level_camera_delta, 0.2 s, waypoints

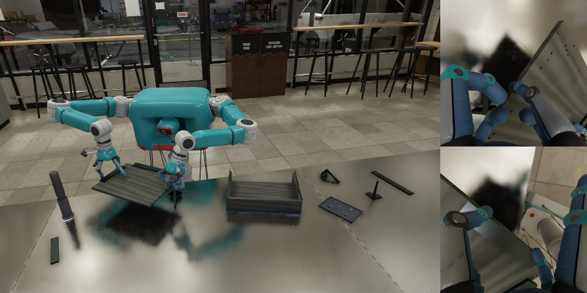R -518 665 1104, -4 100 1, 43 0 90, 77, tips 0 -44 123, 92 0 112, 0 47 124, -91 0 113. L -232 669 967, -38 90 -21, -41 -37 -84, 6, tips 0 0 123, 19 0 91, 0 -19 91, -19 0 91. Base. Camera 793, -1 45 89, 100 3 0

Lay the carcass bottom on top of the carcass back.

R491494505498506497502t500497500i503500497m500499500r496500497 L456496512501508504502t500502501i500500500m500500499r500500500 B476507434
